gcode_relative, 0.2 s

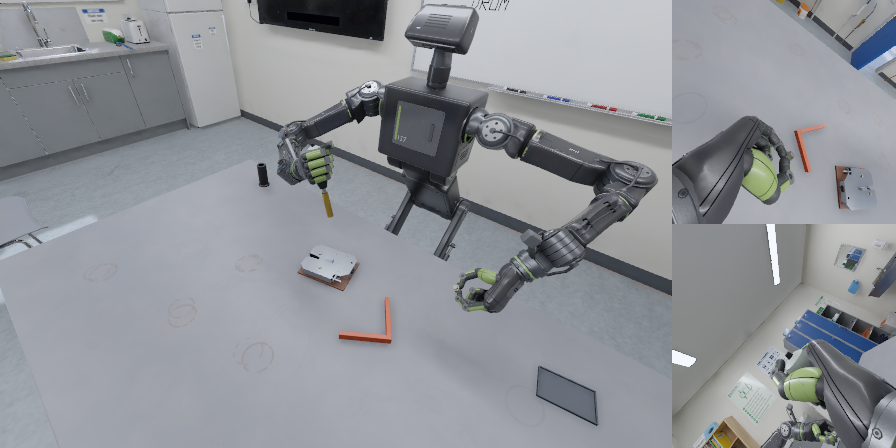R 482 1 400, -45 80 40, 89 35 30, 0, tips 37 65 103, 20 35 73, 5 33 72, -9 30 67, -21 29 64. L 464 341 161, 10 -86 -50, -77 -38 51, 0, tips 18 -38 106, 19 -52 107, 6 -45 62, -10 -43 56, -22 -41 51. Base. Camera 993 422 714, -60 -50 -63, -65 76 2

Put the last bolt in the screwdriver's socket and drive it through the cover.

T2 G91 G1 X5.1 Y-42.1 Z-0.7 A-5.4 B-3.5 C-4.8 S0.0
